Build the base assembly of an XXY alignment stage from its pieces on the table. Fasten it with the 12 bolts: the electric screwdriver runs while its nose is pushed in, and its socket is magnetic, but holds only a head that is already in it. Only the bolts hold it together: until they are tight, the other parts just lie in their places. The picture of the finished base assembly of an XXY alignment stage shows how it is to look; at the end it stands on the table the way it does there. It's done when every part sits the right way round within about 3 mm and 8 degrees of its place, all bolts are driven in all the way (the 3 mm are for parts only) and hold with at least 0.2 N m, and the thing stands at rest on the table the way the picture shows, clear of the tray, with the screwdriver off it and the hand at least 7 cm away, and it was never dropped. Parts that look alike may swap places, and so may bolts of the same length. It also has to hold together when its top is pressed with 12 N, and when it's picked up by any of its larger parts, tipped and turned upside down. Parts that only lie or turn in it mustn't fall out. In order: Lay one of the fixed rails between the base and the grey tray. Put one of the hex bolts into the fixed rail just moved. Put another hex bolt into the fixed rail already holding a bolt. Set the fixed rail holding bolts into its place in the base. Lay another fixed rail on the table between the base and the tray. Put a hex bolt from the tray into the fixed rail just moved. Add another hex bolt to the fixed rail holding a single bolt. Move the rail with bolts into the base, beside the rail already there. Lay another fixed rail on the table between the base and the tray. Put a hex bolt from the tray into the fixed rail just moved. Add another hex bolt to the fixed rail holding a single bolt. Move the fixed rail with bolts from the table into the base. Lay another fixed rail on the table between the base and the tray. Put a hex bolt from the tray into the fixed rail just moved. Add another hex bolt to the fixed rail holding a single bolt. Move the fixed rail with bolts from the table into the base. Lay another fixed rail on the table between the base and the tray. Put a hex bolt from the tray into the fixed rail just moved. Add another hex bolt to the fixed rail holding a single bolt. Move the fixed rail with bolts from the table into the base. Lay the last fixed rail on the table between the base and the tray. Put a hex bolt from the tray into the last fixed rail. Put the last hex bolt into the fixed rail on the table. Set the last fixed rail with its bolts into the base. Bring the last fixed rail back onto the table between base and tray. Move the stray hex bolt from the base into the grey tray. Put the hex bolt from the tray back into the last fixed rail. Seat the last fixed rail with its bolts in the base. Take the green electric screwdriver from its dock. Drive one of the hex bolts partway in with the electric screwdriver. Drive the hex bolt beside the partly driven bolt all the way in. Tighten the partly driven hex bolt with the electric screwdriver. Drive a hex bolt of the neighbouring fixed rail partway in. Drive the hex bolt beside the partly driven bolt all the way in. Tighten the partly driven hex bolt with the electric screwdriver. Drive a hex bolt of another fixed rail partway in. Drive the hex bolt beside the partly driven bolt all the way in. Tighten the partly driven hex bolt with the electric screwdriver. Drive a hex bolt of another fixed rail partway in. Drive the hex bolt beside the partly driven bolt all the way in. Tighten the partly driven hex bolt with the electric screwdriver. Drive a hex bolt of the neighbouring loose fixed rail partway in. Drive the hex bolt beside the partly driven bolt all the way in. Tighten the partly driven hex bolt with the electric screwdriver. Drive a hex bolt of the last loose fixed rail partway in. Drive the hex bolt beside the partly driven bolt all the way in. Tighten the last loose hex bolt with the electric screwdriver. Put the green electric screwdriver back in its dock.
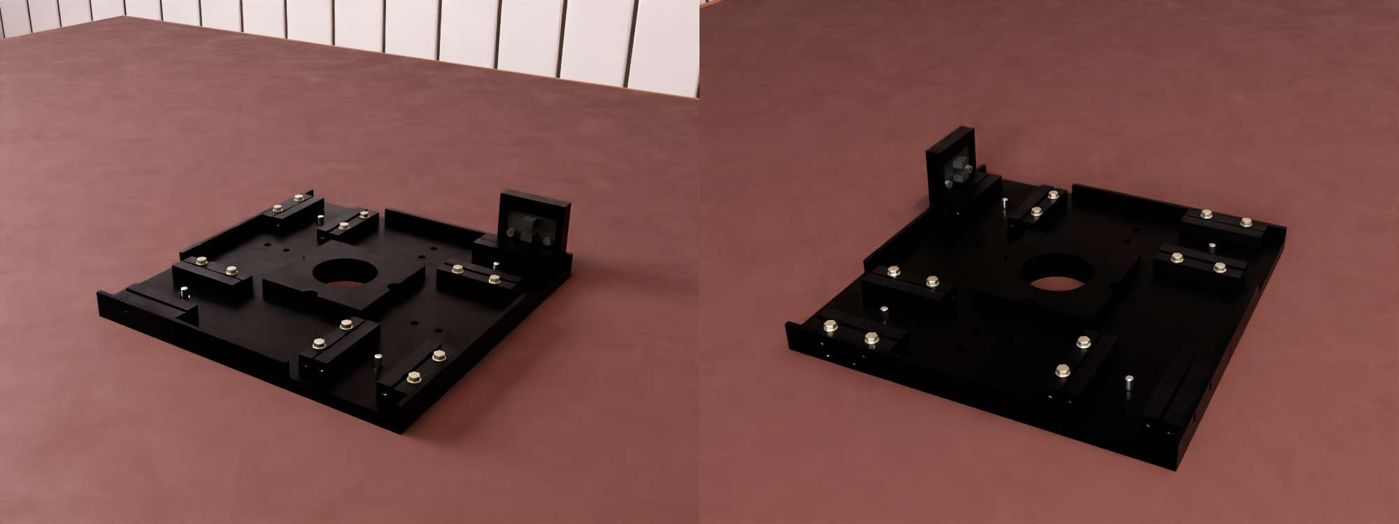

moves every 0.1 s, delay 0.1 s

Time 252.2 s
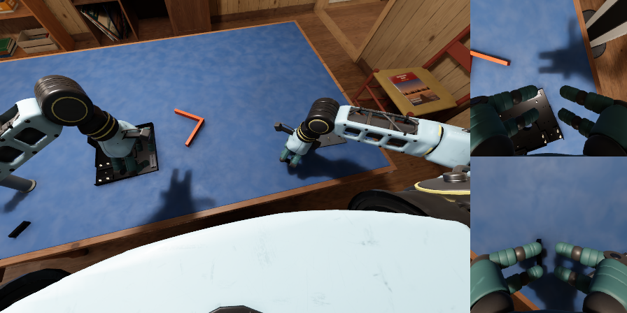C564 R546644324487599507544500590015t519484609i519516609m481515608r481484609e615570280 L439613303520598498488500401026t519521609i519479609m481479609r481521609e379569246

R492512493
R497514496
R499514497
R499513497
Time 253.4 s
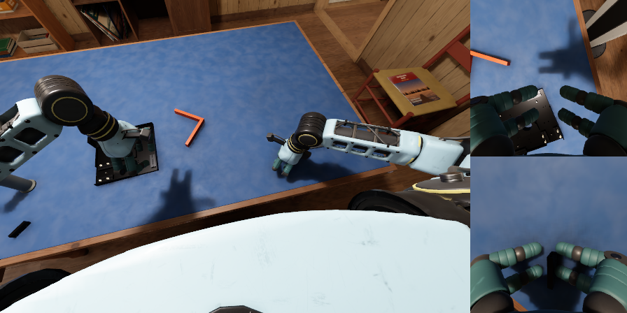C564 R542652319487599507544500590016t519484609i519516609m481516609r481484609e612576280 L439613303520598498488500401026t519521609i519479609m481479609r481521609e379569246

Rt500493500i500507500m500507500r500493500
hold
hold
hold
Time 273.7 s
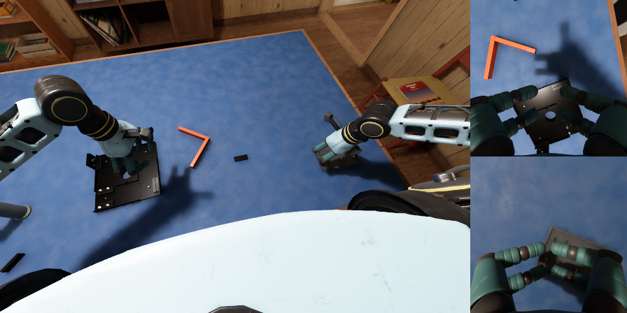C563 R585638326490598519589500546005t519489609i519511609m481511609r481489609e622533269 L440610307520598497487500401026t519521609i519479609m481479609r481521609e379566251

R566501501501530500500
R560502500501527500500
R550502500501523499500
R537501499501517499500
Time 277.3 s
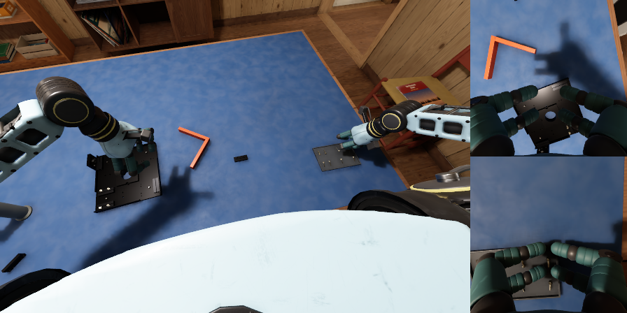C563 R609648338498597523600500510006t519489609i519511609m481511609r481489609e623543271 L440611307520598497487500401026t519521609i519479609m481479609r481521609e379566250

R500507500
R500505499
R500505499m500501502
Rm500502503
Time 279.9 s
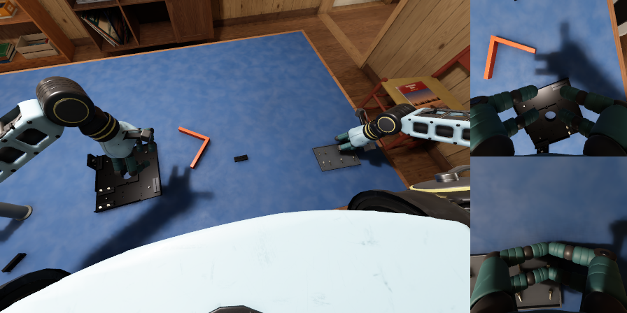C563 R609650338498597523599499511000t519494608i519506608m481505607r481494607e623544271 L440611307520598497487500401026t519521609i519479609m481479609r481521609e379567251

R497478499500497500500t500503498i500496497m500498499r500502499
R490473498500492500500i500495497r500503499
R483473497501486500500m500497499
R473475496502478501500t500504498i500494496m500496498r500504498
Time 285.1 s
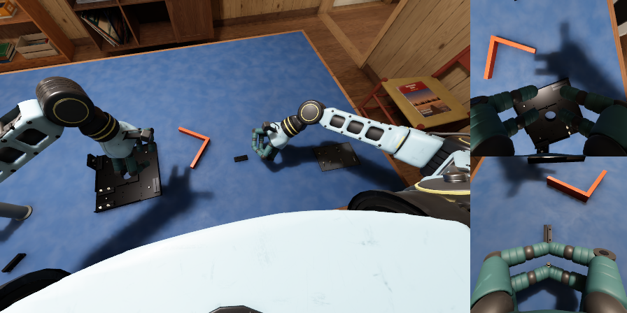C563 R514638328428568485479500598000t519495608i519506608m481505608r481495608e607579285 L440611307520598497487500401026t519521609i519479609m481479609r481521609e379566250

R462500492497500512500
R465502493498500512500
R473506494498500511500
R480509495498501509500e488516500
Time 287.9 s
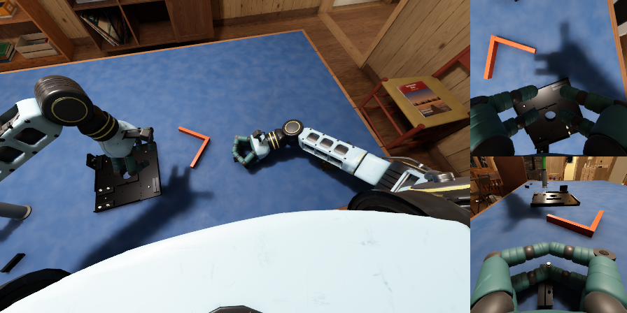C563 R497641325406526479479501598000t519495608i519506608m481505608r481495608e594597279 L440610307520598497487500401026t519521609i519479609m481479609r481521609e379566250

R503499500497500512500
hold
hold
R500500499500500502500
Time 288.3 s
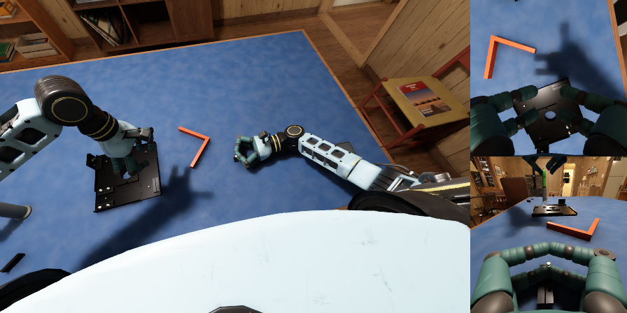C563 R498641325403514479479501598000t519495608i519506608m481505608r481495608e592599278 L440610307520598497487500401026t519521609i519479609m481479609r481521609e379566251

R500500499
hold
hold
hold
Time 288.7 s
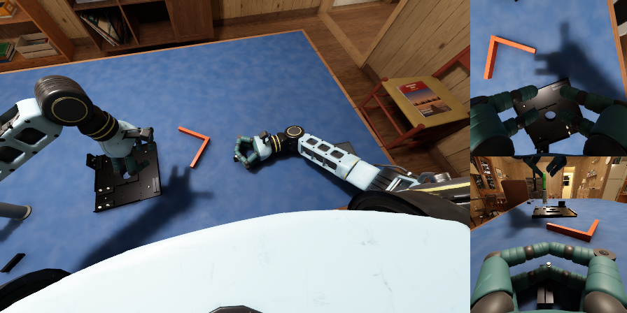C563 R498641325403513479479501598000t519495608i519506608m481505608r481495608e591600278 L440610307520598497487500401026t519521609i519479609m481479609r481521609e379566251

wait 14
Rm500494495r500506495
Rt500502498i500496496m500497497r500503497
Rt500496500i500503499m500504500r500496500
Rt500492501i500507501m500508501r500492501
Rm500509502r500491502
Rm500507502r500492502
Rm500503501r500494502
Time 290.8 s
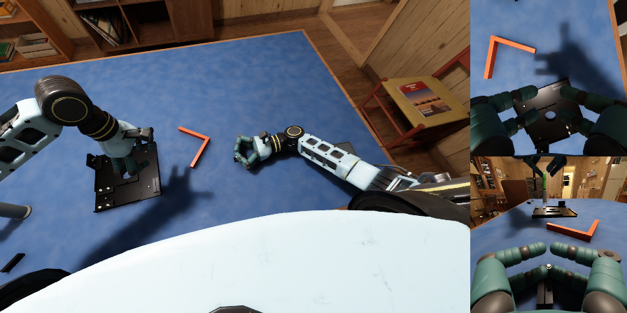C563 R498641325403513479479501598007t519488609i519511609m481512609r481489608e591600278 L440610307520598497487500401026t519521609i519479609m481479609r481521609e379566251

hold
hold
hold
hold
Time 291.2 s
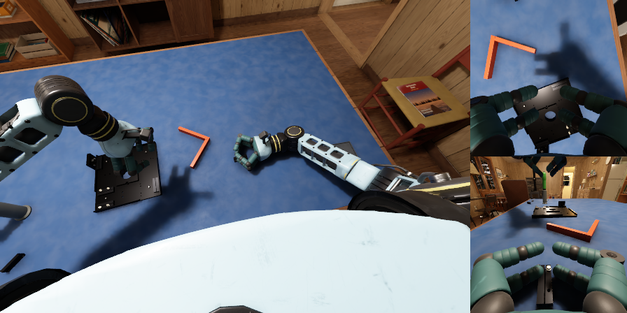C563 R498641325403513479479501598009t519487609i519513609m481513609r481485610e591600278 L440610307520598497487500401026t519521609i519479609m481479609r481521609e379566250

Rr500500501
R501499500r500501500
R502498500
R504497500r500501500
R508494501r500502500
R511490502500500499500
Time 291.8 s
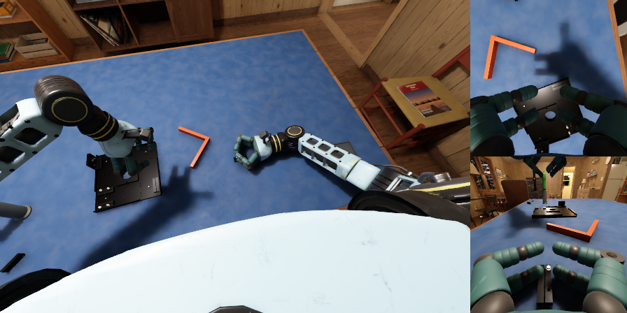C563 R498640325403513479479500598009t519487609i519513609m481513609r481485610e592599278 L440610307520598497487500401026t519521609i519479609m481479609r481521609e379566251

R516482503500499498500r500501499
R521476504501496497500t500501500i500499500m500499500r500501499
R529470506502492494500t500503498i500496498m500496498r500504497e522476513
R537469508504486490500t500505497i500493496m500493496r500507496
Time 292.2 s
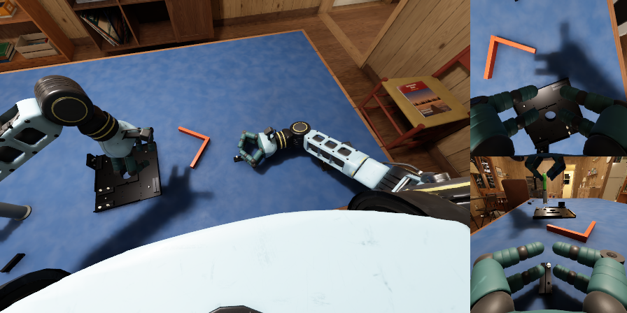C563 R503635326404515477477501597009t519487609i519512609m481513609r481487609e597595279 L440610307520598497487500401026t519521609i519479609m481479609r481521609e379566250

R545472509506479485500t500506496i500491494m500491494r500510494
R552479510509473481500t500499502i500502502m500501502r500499502
R557490511512469477500i500504503m500503503
R561499512515466476500
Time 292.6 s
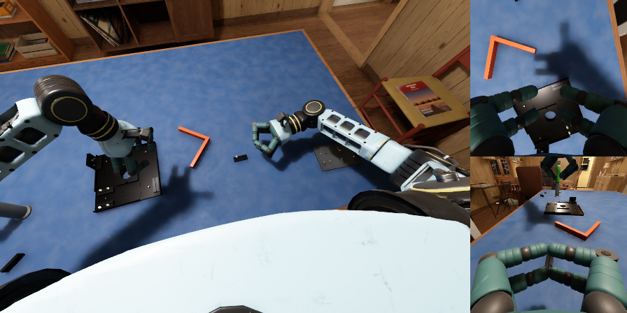C563 R515628328412528463461499592000t519492607i519506606m481507606r481493606e602587284 L440610307520598497487500401026t519521609i519479609m481479609r481521609e379566251

R564505512517464476500
R566508511520463477500
R566510511522463478500
R565511510524463480500
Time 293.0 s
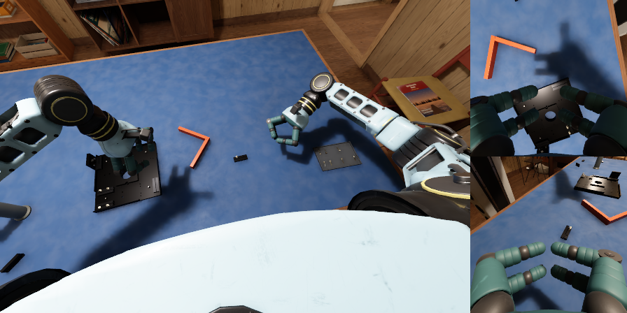C563 R537630331444559442427498569006t519489610i519511609m481510609r481489609e601579294 L440610307520598497487500401026t519521609i519479609m481479609r481521609e379566250

R565510510526462483500
R566510510528462486500
R566509511529462489500e524475489
R565509510529463491500
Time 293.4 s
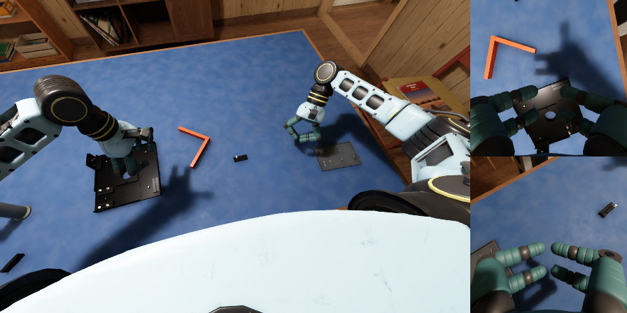C563 R557634334478582447407498536006t519489610i519511609m481511609r481489609e605573293 L440610307520598497487500401026t519521609i519479609m481479609r481521609e379566250

R561508508527466494500
R554507506524470497500
R542506503518476498500
R529504502513483499500
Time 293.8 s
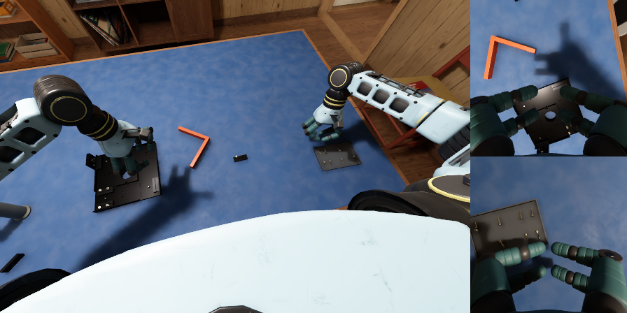C563 R576637336498595468400499501006t519489610i519511609m481511609r481489609e614564286 L440610307520598497487500401026t519521609i519479609m481479609r481521609e379566250

R516502501508490500500
hold
hold
R501499499
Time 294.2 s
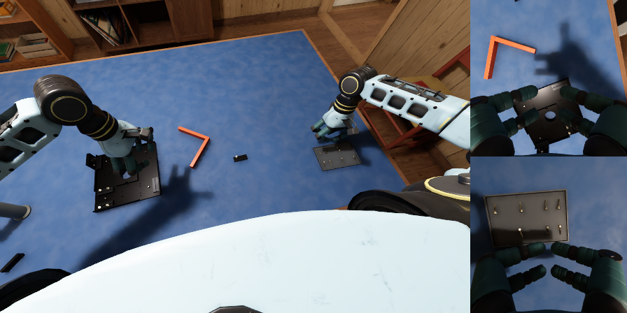C563 R582638337502597476401499489006t519489610i519511609m481511609r481489609e616561283 L440610307520598497487500401026t519521609i519479609m481479609r481521609e379566251

hold
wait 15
R500500498
R500501495
R501503489
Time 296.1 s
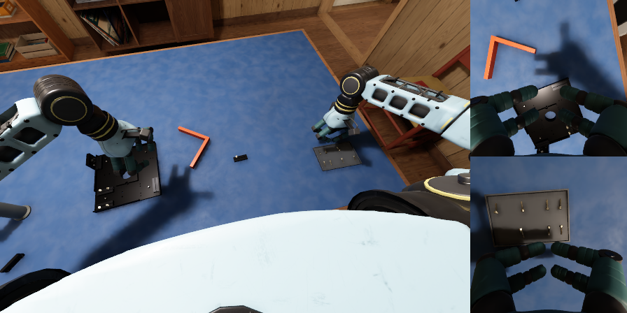C563 R582638337502597477401499489006t519489610i519511609m481511609r481489609e616561283 L440610307520598497487500401026t519521609i519479609m481479609r481521609e379566250

R502506480
R504509472
R504512468500499500500
R504513470
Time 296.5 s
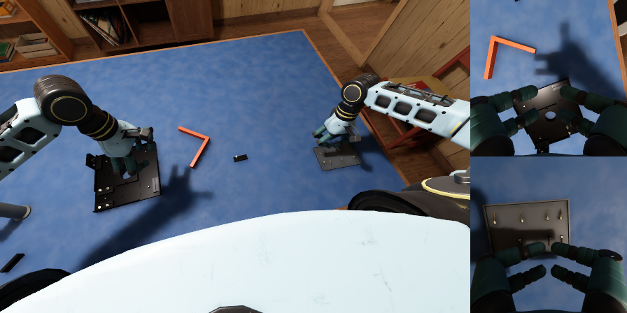C563 R583641331502597477401500489006t519489610i519511609m481511609r481489609e618559281 L440610307520598497487500401026t519521609i519479609m481479609r481521609e379566250

R503515477
R502516485
R501516492
R500514496
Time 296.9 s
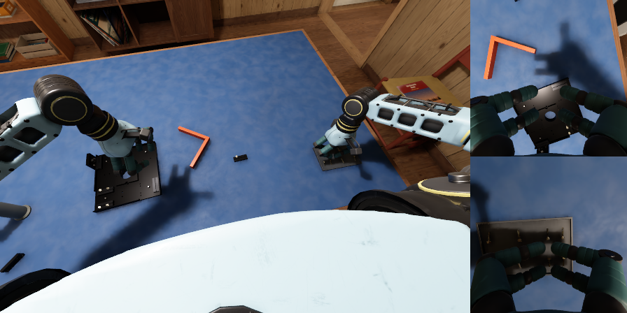C563 R584646324502597477401500488006t519489610i519511609m481511609r481489609e620556278 L440610307520598497487500401026t519521609i519479609m481479609r481521609e379566251

R500510498
R499507498
R500505499
hold
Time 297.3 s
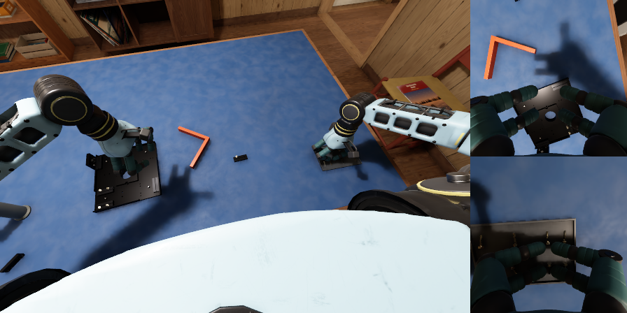C563 R584649324502597477401499488006t519489610i519511609m481510609r481489609e619558278 L440610307520598497487500401026t519521609i519479609m481479609r481521609e379566251

R500503499
Rm500501501
Rt500506499i500495500m500496501r500504501
hold
hold
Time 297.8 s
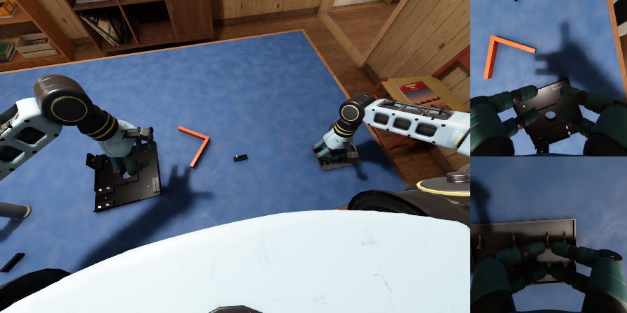C563 R584649325502597477401499488001t519491609i519509609m481508608r481491608e620558278 L440610307520598497487500401026t519521609i519479609m481479609r481521609e379566251

Rt500503500i500496500m500497501r500504501
Rt500501499i500498498m500499500r500501500
Rt500503498i500496497m500498499r500502499
Rm500498499
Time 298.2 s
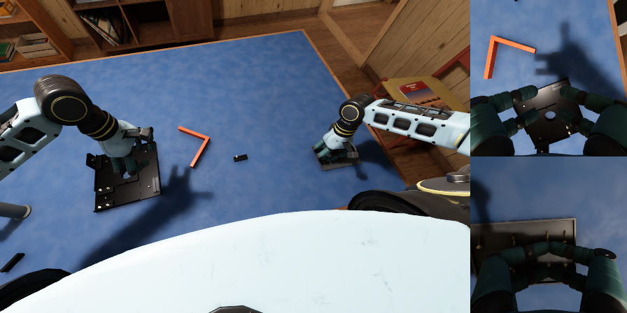C563 R584649324502597477401499488000t519494609i519507610m481505608r481494608e620558278 L440610307520598497487500401026t519521609i519479609m481479609r481521609e379566251

hold
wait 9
R501500499
R501497498
R501494498
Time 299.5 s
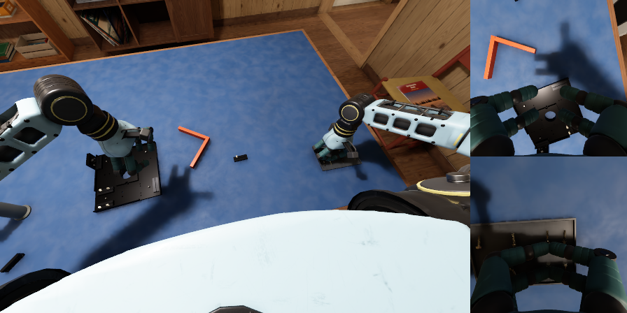C563 R584649324502597477401499488000t519494609i519506609m481505607r481495607e620558278 L440610307520598497487500401026t519521609i519479609m481479609r481521609e379566251

R500488499
R498480500500502500500t500503498i500495497m500497499r500503499
R492475500499507500500m500497498r500503498
R486472500499513500500t500504498i500494496m500496498r500504498
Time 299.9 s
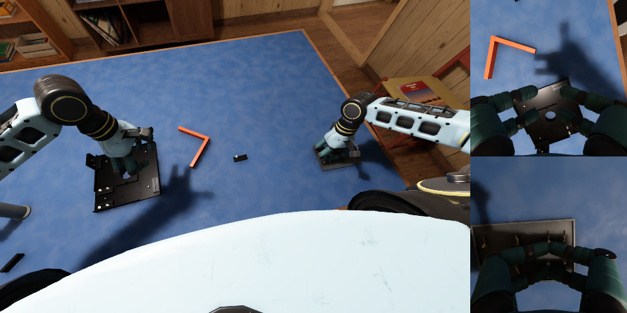C563 R583645324502597477401499489000t519495609i519506609m481505608r481495608e620555277 L440610307520598497487500401026t519521609i519479609m481479609r481521609e379566251

R478474500498522500500t500504497i500493496m500496497r500505497
R470480499498530500500i500493495m500495496r500505496
R463488499497537500500t500505497i500492495m500494496r500506496
R457496499496541501500t500505496i500492494m500494495r500506495
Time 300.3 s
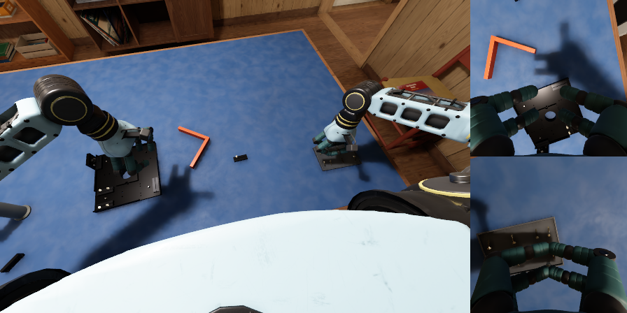C563 R577638325497597476401500512000t519495609i519506609m481505608r481495608e620555278 L440610307520598497487500401026t519521609i519479609m481479609r481521609e379566251

R454502499494542502500m500493495r500507495
R452505500493540504500t500506495i500491493m500493494r500507494
R451505501491537506500t500506496
R450504501490534508500
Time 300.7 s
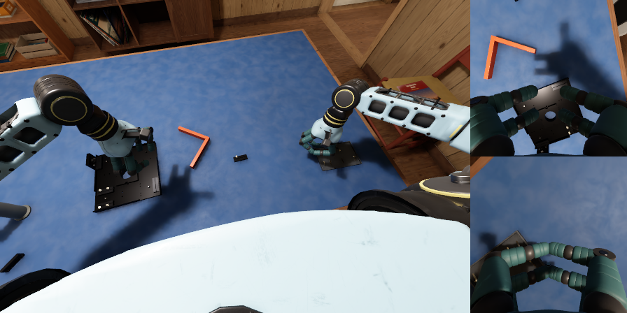C563 R565638325486596474413500549000t519495608i519506609m481505608r481495608e618560281 L440610307520598497487500401026t519521609i519479609m481479609r481521609e379566251

R449502501489531510500
R448500500489528512500
R447498500490527513500e489515508
R447497501491526514500
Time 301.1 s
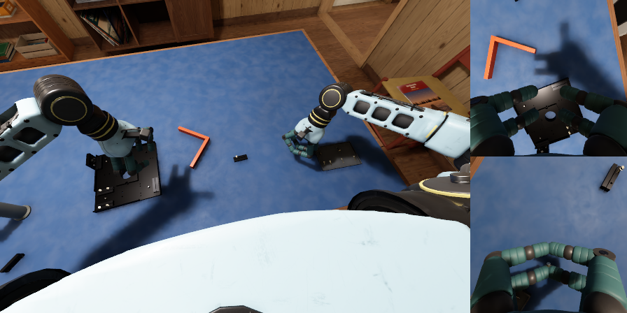C563 R549639327468590472435500576000t519495609i519506609m481505608r481495608e614567284 L440610307520598497487500401026t519521609i519479609m481479609r481521609e379566250

R449497501492526514500
R452497501493524514500
R457496501495522513500
R462497500496519512500
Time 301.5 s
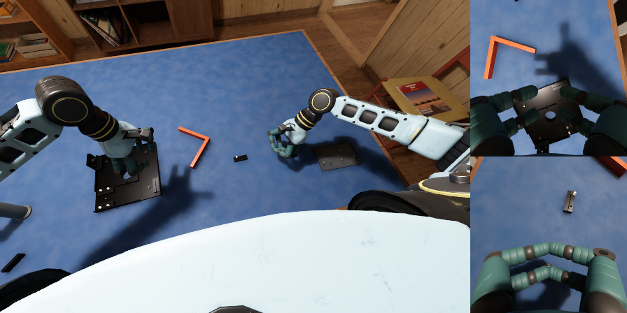C563 R531639328446581476460501592000t519495609i519506609m481505608r481495608e611573285 L440610307520598497487500401026t519521609i519479609m481479609r481521609e379566250

R469497500497516510500
R476498500498512508500
R484498500499509506500
R491499500
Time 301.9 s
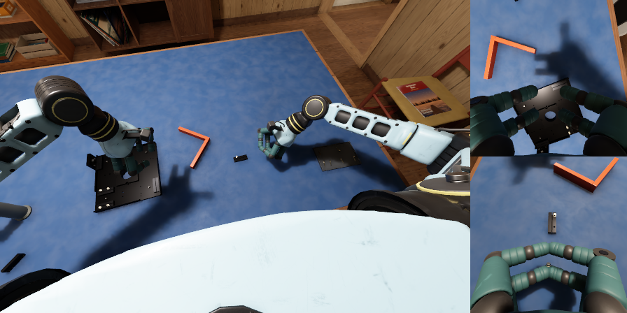C563 R521638328435574483476501597000t519495609i519506609m481504608r481495608e610575285 L440610307520598497487500401026t519521609i519479609m481479609r481521609e379566250

hold
hold
hold
hold
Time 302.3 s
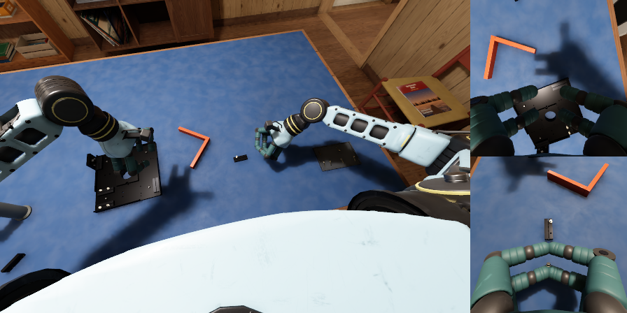C563 R520638329433573485479501598000t519495609i519506609m481504608r481495608e610575285 L440610307520598497487500401026t519521609i519479609m481479609r481521609e379566250

hold
hold
hold
hold
hold
R500499499
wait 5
R498500499500500501500
R494500498500499503500
R486499497499499506500
R477498496498498511500
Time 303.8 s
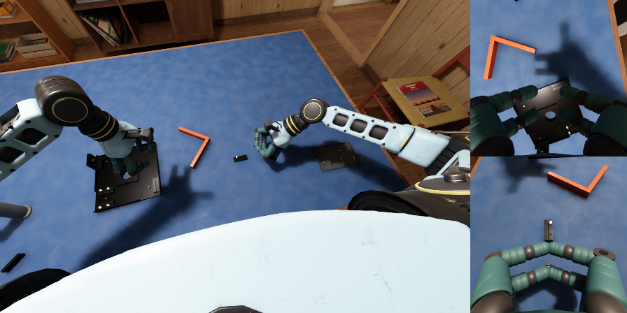C563 R518638328431571485479500598000t519495609i519506609m481504608r481495608e610576285 L440610307520598497487500401026t519521609i519479609m481479609r481521609e379566250

R470498495497498514500
R466500494497498515500r500507495
R469504494497499514500
R475508494497499513500
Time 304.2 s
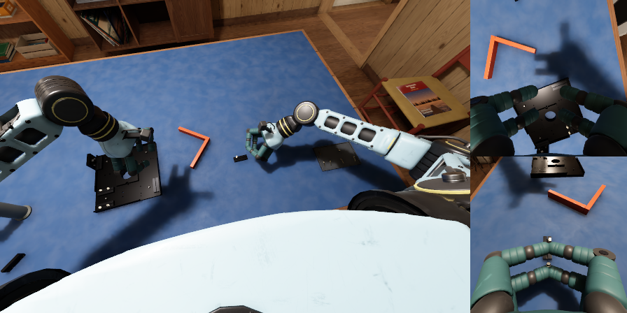C563 R508637327422560481477500597000t519495609i519506609m481505608r481495608e605583285 L440610307520598497487500401026t519521609i519479609m481479609r481521609e379566250

R483509496498500510500
R489509497498500507500
R493507498499500504500
R496506498
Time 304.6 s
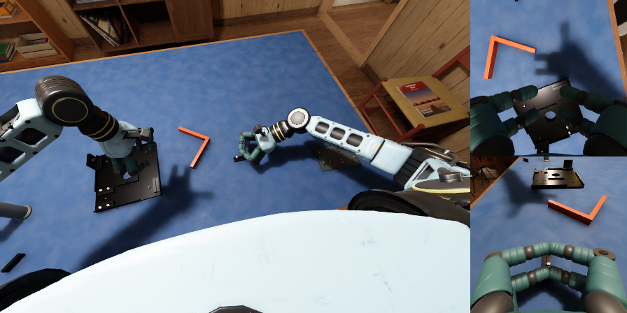C563 R503640326417552479476500597000t519495609i519506609m481505608r481495608e602587284 L440610307520598497487500401026t519521609i519479609m481479609r481521609e379566250

R497505499
R499505499
R499505499
hold
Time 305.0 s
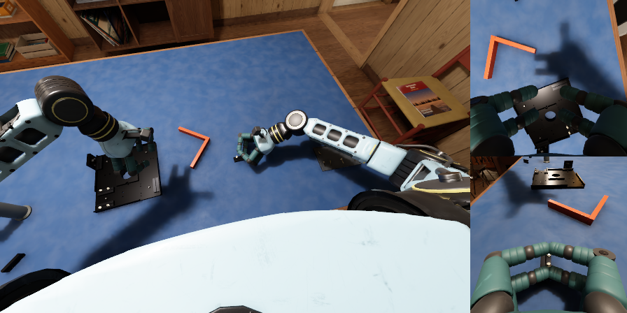C563 R503642326417551479476500597000t519495609i519506609m481504608r481495608e601588284 L440610307520598497487500401026t519521609i519479609m481479609r481521609e379566250

R499503498
R499502498
R499502498
R499502498t500505496i500492494m500494495r500506495
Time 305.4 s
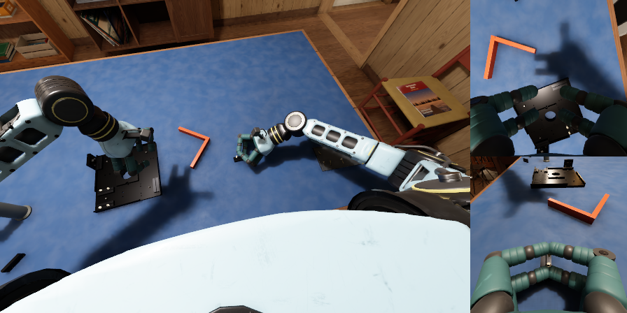C563 R502642326417551479476500597000t519495609i519506609m481504608r481495608e600589284 L440610307520598497487500401026t519521609i519479609m481479609r481521609e379566250

R499502499t500503498i500495497m500497498r500503498
R499502499t500502499i500496498m500498499r500501499
R499501499500500501500
R499500499499500503500i500496497r500502499
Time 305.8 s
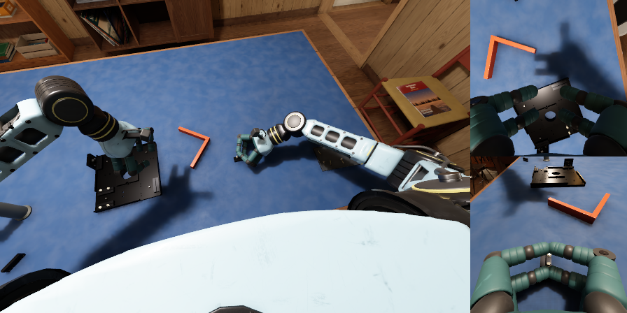C563 R502643326417551479476500597000t519495609i519506609m481505608r481495608e600589284 L440611307520598497487500401026t519521609i519479609m481479609r481521609e380566250

R499499498498500507500t500503497i500495496m500497498r500503498
R500499499497500511500t500504497i500494496
R501499499497500514500i500494495m500496497r500504497
R502499499496500515500t500503498i500495496m500495497
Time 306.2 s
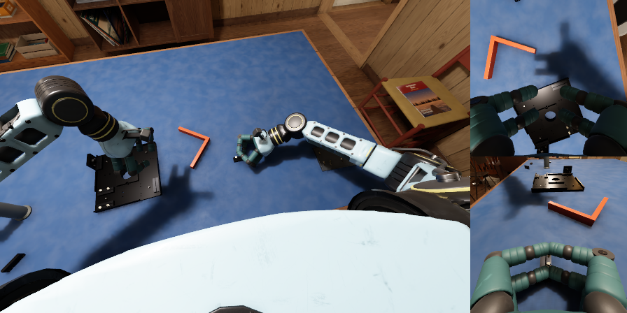C563 R502643326412543478476500597000t519496608i519505608m481505608r481495608e599591283 L440610307520598497487500401026t519521609i519479609m481479609r481521609e379566250

R503498500496500516500i500494495m500495496r500505496
R504498500496500517500t500504497m500494496r500506496e491512494
R504498500496500517500i500493495m500494495
R504499501496501517500m500493495r500507495
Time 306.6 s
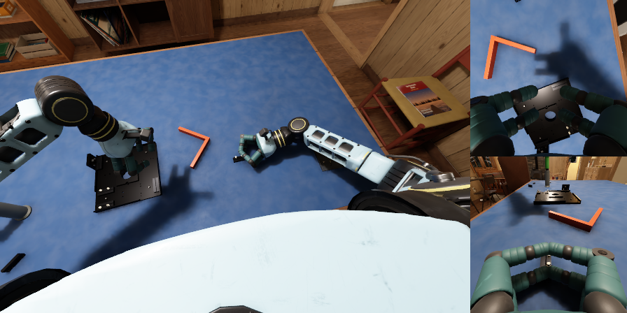C563 R503642326406526476476500597000t519496608i519504608m481505608r481495608e596595280 L440610307520598497487500401026t519521609i519479609m481479609r481521609e379566250

R503499500496501515500t500504497i500493495
hold
hold
hold
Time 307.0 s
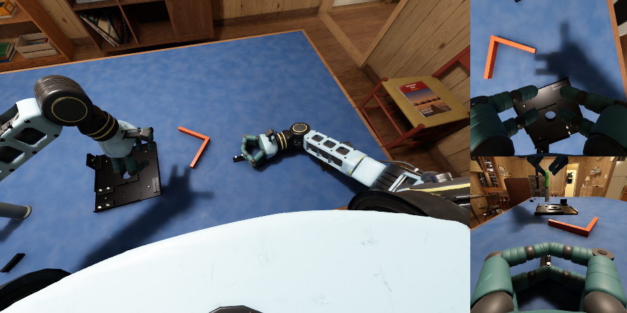C563 R503641326404513477476500597000t519496608i519504608m481504608r481495608e593598279 L440610307520598497487500401026t519521609i519479609m481479609r481521609e379566250

hold
hold
hold
hold
hold
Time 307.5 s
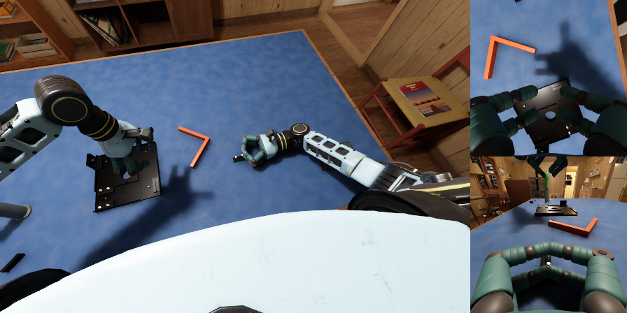C563 R503641326404513477476501597000t519496608i519504608m481504608r481495608e593598279 L440610307520598497487500401026t519521609i519479609m481479609r481521609e379566251

hold
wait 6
Rt500503497i500495495m500495495r500505495 L503501500
Rt500498499i500501498m500501498r500500498 L508503501500499500500
Rt500492501i500507501m500507501r500494501 L516506503500497501500
